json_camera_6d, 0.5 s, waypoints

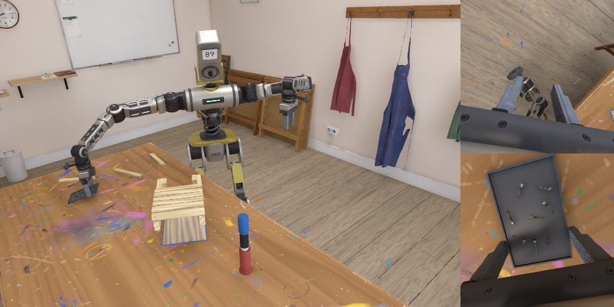R -708 179 1683, 6 90 43, -23 -40 89, 96. L 290 -142 1654, 6 90 42, -58 38 -72, 46. Base. Camera 868, -6 -91 -42
{"right": {"position": [-0.708, 0.179, 1.683], "rotation": [-0.970, 0.155, -0.187, -0.235, -0.401, 0.885], "gripper": 0.096}, "left": {"position": [0.290, -0.142, 1.654], "rotation": [0.814, 0.201, -0.544, -0.577, 0.376, -0.725], "gripper": 0.046}, "base": [0.000, 0.000, 0.000]}

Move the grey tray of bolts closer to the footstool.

{"right": {"position": [-0.635, 0.150, 1.667], "rotation": [-0.858, 0.262, -0.442, -0.511, -0.338, 0.790], "gripper": 0.070}, "left": {"position": [0.290, -0.141, 1.654], "rotation": [0.814, 0.202, -0.544, -0.578, 0.374, -0.725], "gripper": 0.046}, "base": [0.000, 0.000, 0.000]}
